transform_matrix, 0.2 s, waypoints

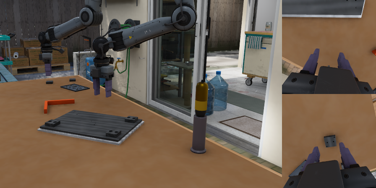R 161 -615 65, 0 1 -100, -50 -87 -1, 56. L 200 9 72, -1 0 -100, 29 -96 -1, 53. Base. Camera 905 1049 400, -64 -72 -26, -75 66 1
right matrix: 0.869 -0.495 0.001 0.161 -0.495 -0.869 0.013 -0.615 -0.005 -0.012 -1.000 0.065; gripper: 0.056
left matrix: 0.958 0.288 -0.008 0.200 0.288 -0.958 0.003 0.009 -0.007 -0.006 -1.000 0.072; gripper: 0.053
base: 0.000 0.000 0.000

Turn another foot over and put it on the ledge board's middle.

right matrix: 0.861 -0.509 -0.004 0.160 -0.508 -0.861 0.006 -0.616 -0.007 -0.003 -1.000 0.054
left matrix: 0.958 0.288 -0.008 0.201 0.288 -0.958 0.005 0.010 -0.006 -0.007 -1.000 0.072
